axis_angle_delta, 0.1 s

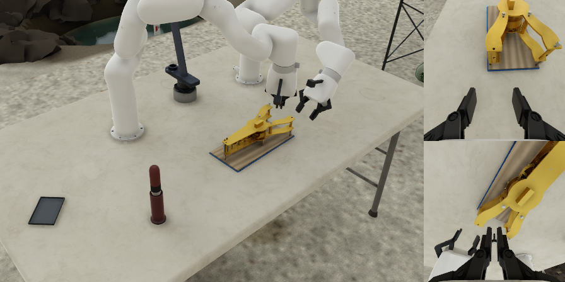R 464 70 177, -9 14 -99, -83 -56 -1, 8. L 474 230 73, 0 -73 -68, -100 0 -1, 60. Camera 1324 -1012 1020, -60 53 -60, 65 76 2

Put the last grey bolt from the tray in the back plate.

right position: 1.2 4.0 -1.4; rotation: 0.74 0.31 -0.59 1.4; gripper: 0.0
left position: 0.0 0.0 0.0
